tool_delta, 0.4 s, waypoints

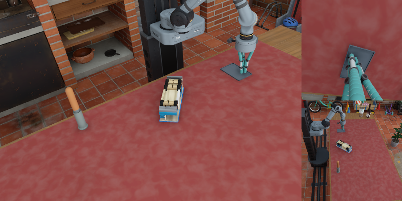R 394 891 1278, 0 100 0, -1 0 -100, 5. Base. Camera 906, -8 63 77, 99 13 0

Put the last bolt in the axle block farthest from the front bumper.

R501499501499500499503 B500499500
